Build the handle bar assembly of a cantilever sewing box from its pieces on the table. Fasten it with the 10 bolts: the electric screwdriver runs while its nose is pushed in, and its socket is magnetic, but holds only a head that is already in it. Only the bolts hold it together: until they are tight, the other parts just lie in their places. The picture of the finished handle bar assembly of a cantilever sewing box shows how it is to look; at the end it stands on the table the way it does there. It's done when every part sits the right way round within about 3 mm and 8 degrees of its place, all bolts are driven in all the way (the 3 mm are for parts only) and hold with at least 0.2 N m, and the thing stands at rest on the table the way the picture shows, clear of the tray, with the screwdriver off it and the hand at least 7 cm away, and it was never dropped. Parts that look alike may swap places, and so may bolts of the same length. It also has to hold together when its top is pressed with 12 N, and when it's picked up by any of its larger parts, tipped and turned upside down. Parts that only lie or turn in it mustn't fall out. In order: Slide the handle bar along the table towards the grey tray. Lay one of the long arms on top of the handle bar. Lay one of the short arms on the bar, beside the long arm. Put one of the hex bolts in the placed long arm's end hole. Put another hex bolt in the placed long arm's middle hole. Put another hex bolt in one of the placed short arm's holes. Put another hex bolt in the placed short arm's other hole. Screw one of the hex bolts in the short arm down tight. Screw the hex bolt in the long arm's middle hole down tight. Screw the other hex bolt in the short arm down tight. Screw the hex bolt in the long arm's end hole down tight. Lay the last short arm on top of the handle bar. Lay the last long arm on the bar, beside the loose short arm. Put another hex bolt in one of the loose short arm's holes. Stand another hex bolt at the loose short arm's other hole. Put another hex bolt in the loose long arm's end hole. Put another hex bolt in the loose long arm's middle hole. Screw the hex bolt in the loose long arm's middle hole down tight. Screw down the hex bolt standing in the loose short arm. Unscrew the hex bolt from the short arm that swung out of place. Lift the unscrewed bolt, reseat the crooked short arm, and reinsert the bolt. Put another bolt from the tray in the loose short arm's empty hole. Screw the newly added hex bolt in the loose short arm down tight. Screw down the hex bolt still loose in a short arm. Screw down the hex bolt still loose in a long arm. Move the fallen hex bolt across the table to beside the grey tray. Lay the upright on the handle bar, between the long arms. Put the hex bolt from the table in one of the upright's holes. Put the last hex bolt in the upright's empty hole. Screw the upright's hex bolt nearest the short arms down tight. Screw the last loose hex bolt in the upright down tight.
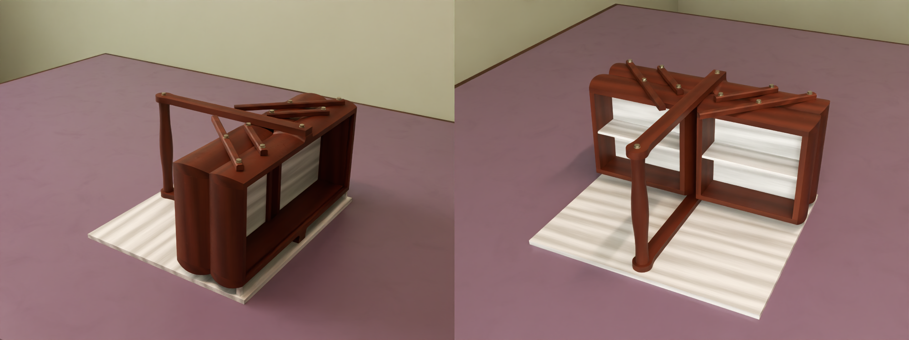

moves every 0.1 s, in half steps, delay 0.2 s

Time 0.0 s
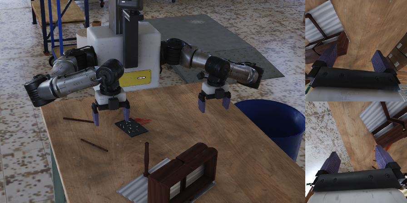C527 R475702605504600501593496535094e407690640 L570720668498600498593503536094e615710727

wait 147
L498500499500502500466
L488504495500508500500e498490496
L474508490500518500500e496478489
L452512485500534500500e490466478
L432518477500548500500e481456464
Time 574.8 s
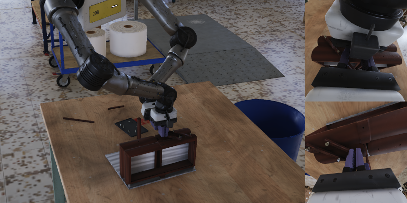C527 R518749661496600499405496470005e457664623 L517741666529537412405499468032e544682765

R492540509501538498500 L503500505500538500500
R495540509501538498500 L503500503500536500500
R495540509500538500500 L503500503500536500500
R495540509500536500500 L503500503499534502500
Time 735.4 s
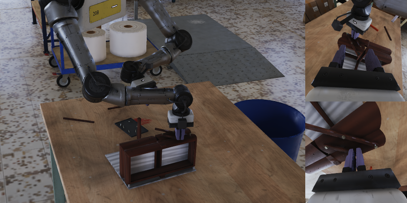C527 R537748655504600499600496492006e455690647 L510722686562538431426499433054e537692778

R502500501500618500500
R502502501500618500500e497522537
R502500501498608499514
R500500500498528499504
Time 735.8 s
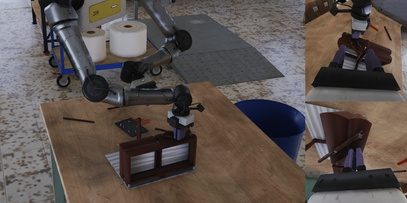C527 R536749654502600497556496417006e454695655 L510722686562538431426499433054e537692778

R500498500500436500500
R500498500500390500500
R501498498500380500500
R500500500500380500500
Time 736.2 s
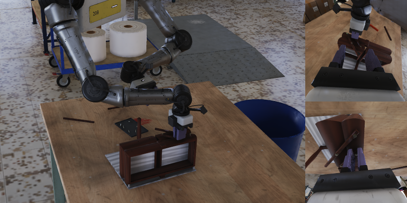C527 R536748654503600497573496432017e454694653 L510722686562538431426499433054e537692778

R500500500500382500500
R500500500502380501500
R500500500502380501500e509470465
R500500500500382500500
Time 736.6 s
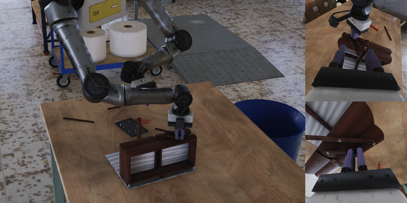C527 R538748655504600500599496516010e455689646 L510722686562538431426499433054e537692778

R501500498500382500500
R500500500502380501500
R500498500502380501500
R500498500500382500500
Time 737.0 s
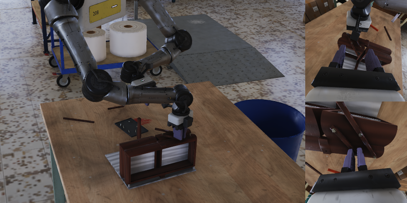C527 R538748657503600503549496587010e458683640 L510722686562538431426499433054e537692778

R500500500500382500500e513470479
R500502500500380500500
R501500498500380500500
R500500500502382501500
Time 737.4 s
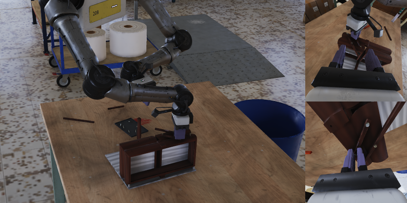C527 R536748658500600504463496593010e460677636 L510722686562538431426499433054e537691778

R500500500502382501500
R501500498500380500500
R501498498500380500500e515474486
R500498500500380500500
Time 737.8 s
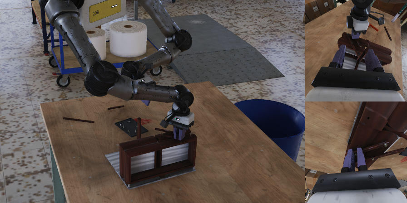C527 R535749657496600501402496518010e462673633 L510722686562538431426499433054e537691778

R500498500500382500500
R500500500500382500500
R502500501500380500500
R502500501500380500500e514476493
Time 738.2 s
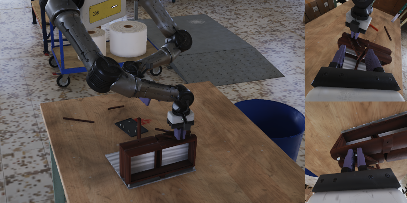C527 R534748655497600498424496435010e465668631 L510722686562538431426499433054e537692778

R499500502500382500490
R499498502500382500500
R500500500502386501500
R502500501502424501500
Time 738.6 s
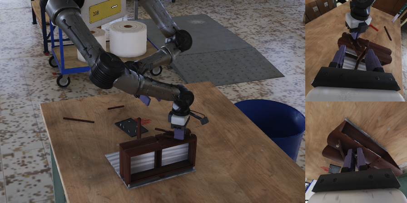C527 R535748654500600496503496400006e468664630 L510722686562538431426499433054e537692778

hold
hold
hold
hold
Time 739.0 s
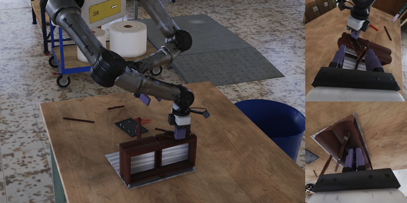C527 R535748654500600496526496403006e469662630 L510722686562538431426499433054e537692778

hold
hold
hold
hold
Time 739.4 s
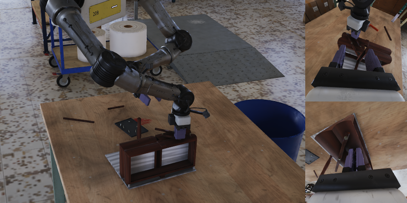C527 R535748654500600496525496403006e469662630 L510722686562538431426499433054e537692778

hold
hold
R502500501501510498500
R502502501501554498500
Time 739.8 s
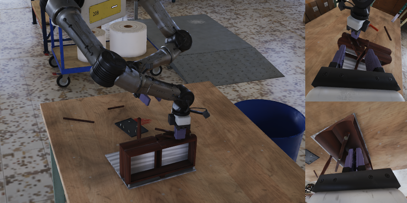C527 R535748654500600496525496403006e469662630 L510722686562538431426499433054e537692778

R502502501500596500500e493512505
R502502501500616500500
R502502501498620499500
R502502501498620499500
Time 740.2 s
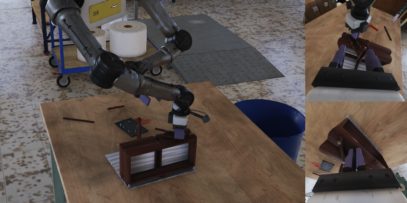C527 R534748655498600497467496406006e467665631 L510722686562538431426499433054e537692778

R502502501501620498500e490518505
R500502500501620498500
R500502500500618500500
R500502500500618500500
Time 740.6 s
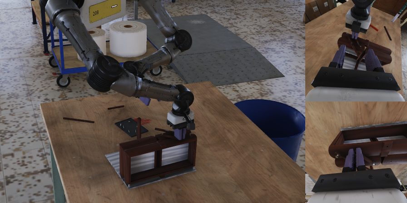C527 R534748656496600500402496478006e464669632 L510722686562538431426499433054e537692778

R500502500500620500500
R500502500500620500500
R500502500500620500500e491520511
R500502500500618500500
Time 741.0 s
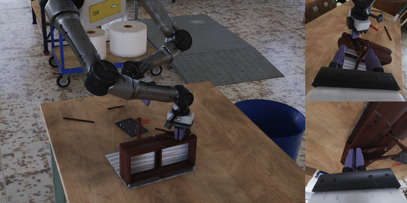C527 R535748658497600503422496563006e462674634 L510722686562538431426499433054e537692778

R500502500500618500500
R500502500500618500500
R500502500500620500500
R500502500500620500500e491522516
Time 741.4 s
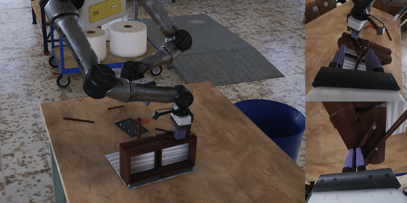C527 R537748658500600504489496599006e459679637 L510722686562538431426499433054e537692778

R500502500500618500500
R500502500500618500500
R500502500500620500500
R500502500500618500500
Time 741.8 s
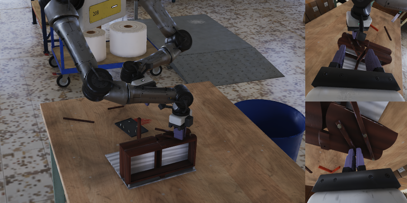C527 R538748656504600502578496562006e457685641 L510722686562538431426499433054e537692778

R500502500500618500500e493522526
R500502500500620500500
R500502500500618500500
R500502500499618502500
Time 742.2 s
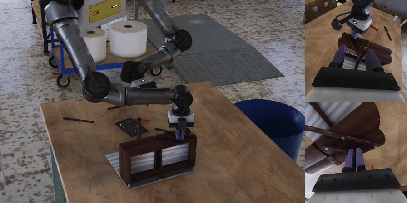C527 R537748654504600499597496478006e455690647 L510722686562538431426499433054e537692778

R500502500499620502500e495524536
R500502500498620499500
R500502500498596499514
R498502499500510500504
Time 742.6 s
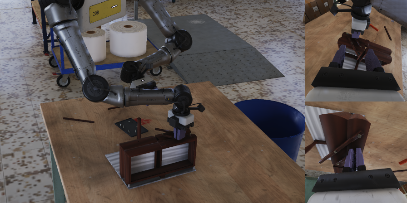C527 R536748654502600497553496415006e454695656 L510722686562538431426499433054e537692778

R497502500500424500500
R497502500500386500500
R498502499500380500500
R501498498500380500500
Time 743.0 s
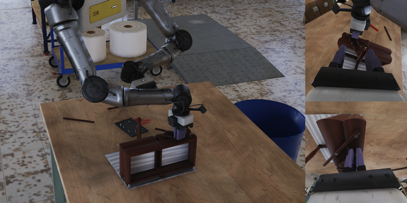C527 R536749654503600498584496445010e454694653 L510722686562538431426499433054e537692778

R502498501500380500500
R502498501500380500500e508470464
R500500500500382500500
R501500498500382500500
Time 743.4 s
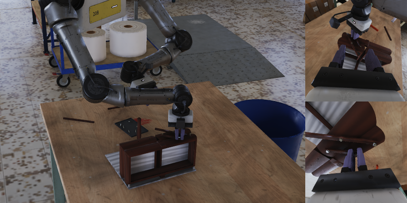C527 R538749655504600500598496521010e455689646 L510722686562538431426499433054e537692778

R500500500502382501500
R500500500502380501500
R500500500500380500500e511470475
R500500500500382500500
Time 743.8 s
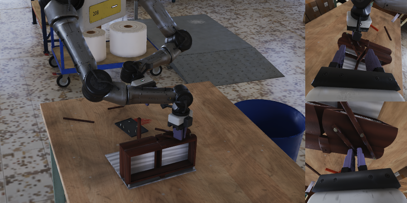C527 R537749657502600504535496594010e457684641 L510722686562538431426499433054e537692778

R500500500500382500500
R500500500500382500500
R500500500500380500500
R501500498502380501500
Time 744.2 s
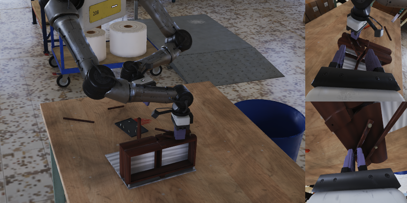C527 R536749658499600504449496586010e460678636 L510722686562538431426499433054e537692778

R503500500502382501500e516472485
R500498500500382500500
R500498500500382500500
R500498500500382500500
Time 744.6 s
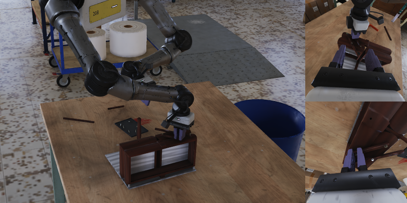C527 R535749657496600502403496525010e463672633 L510722686562538431426499433054e537692778

R500500500500380500500
R500500500500380500500
R500500500500382500500e514476493
R500500500500382500500
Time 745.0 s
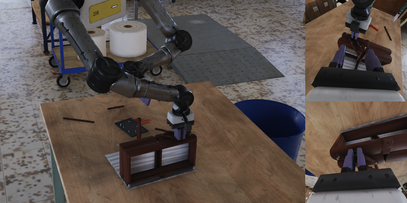C527 R534749655497600498427496432010e465668631 L510722686562538431426499433054e537692778

R500500500500380500490
R499500502500380500500
R499498502500392500500
R501498498500436500500
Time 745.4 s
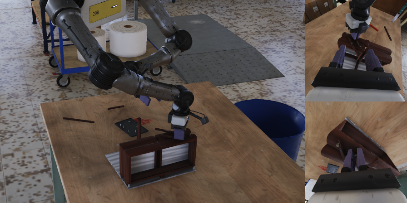C527 R535749654500600496507496400007e467664630 L510722686562538431426499433054e537692778

hold
hold
R500498500500500500500
hold
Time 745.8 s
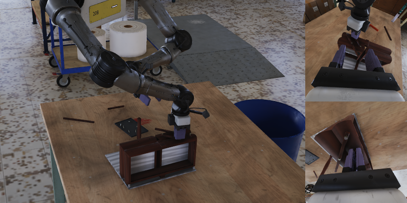C527 R535749654501600496525496403006e468663630 L510722686562538431426499433054e537692778

hold
hold
hold
hold
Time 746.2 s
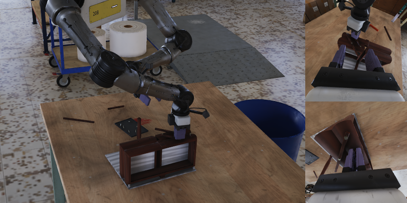C527 R535749654501600496525496403006e468663630 L510722686562538431426499433054e537692778

hold
hold
R500498500500518500500
R500500500500564500500e497504500
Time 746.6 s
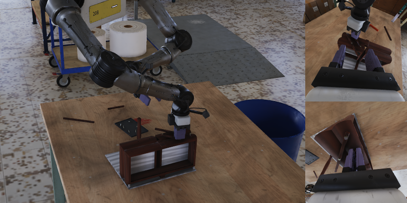C527 R535749654501600496524496403006e468663630 L510722686562538431426499433054e537692778

R500500500500602500500
R500500500500618500500
R500502500500620500500
R500502500500620500500
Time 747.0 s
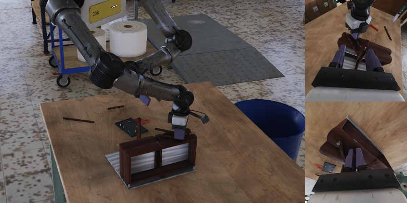C527 R534749655498600496461496408006e467665631 L510722686562538431426499433054e537692778

R500502500500618500500e489516506
R498502499500618500500
R498502499500618500500
R498502499500620500500
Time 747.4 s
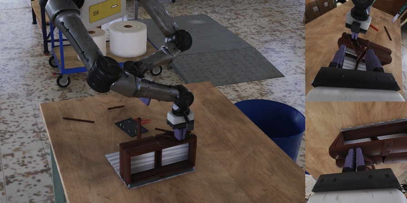C527 R534749656496600500404496472006e464670632 L510722686562538431426499433054e537691778

R498502499500620500500
R498502499499620502500e491520511
R498502499499618502500
R498502499500618500500
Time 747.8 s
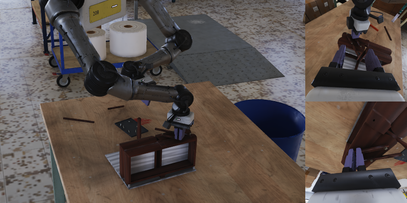C527 R535749658497600503419496558006e461675634 L510722686562538431426499433054e537692778

R497502500500620500500
R497502500500620500500
R497502500500618500500e490522515
R497502500500618500500
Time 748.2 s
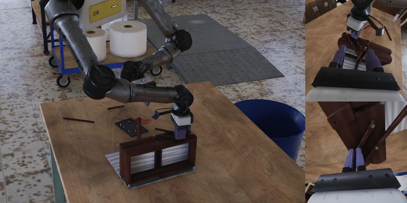C527 R537749657501600504506496600006e459680638 L510722686562538431426499433054e537692778

R497502500500618500500
R497502500500618500500
R499502502500620500500e489524525
R499502502500620500500
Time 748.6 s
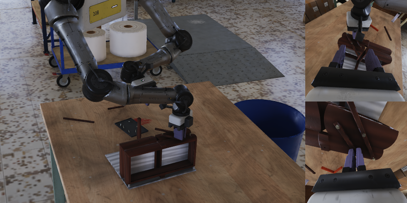C527 R538749656504600502581496558006e457686642 L510722686562538431426499433054e537692778

R499502502500618500500
R499502502500618500500
R499502502500618500500e493524532
R499502502500620500500
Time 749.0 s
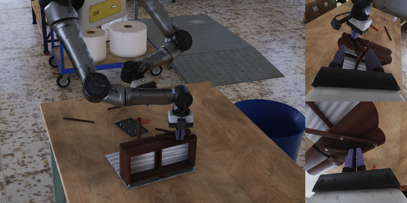C527 R537749654504600499599496484006e455691649 L510722686562538431426499433054e537692778

R500502500500620500500
R500502500500618500500
R500502500497582500514
R500500500497490500504
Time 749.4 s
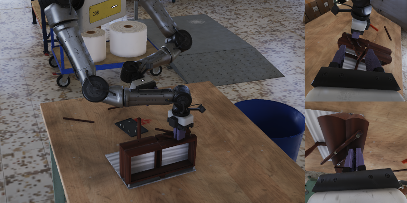C527 R536749654501600497542497409006e454696657 L510722686562538431426499433054e537692778

R500500500500412500500
R500500500500384500500
R500500500500380500500
R500500500500380500500e504472459
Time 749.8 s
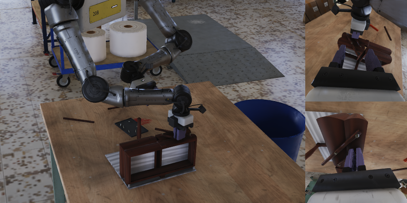C527 R537749654503600497586496449006e454695654 L510722686562538431426499433054e537692778

R500500500500382500500
R500500500500382500500
R502500501502380501500
R502500501502380501500
